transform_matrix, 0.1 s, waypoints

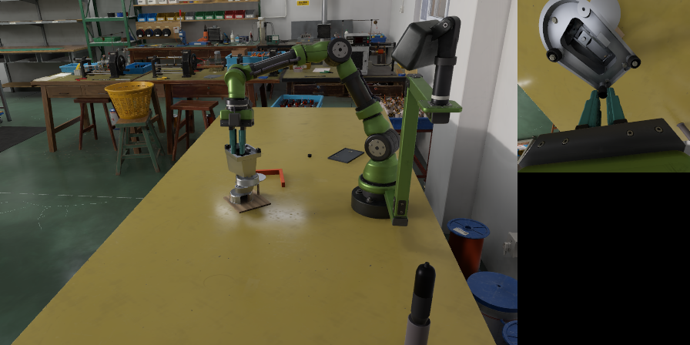R 438 80 218, 0 18 -98, -100 0 0, 16. Camera 173 1244 648, 16 -91 -39, -99 -16 -4
matrix: -0.003 -1.000 -0.003 0.438 -0.984 0.003 0.177 0.080 -0.177 0.003 -0.984 0.218; gripper: 0.016

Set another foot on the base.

matrix: -0.001 -1.000 -0.003 0.438 -0.984 0.000 0.180 0.080 -0.180 0.003 -0.984 0.215; gripper: 0.000
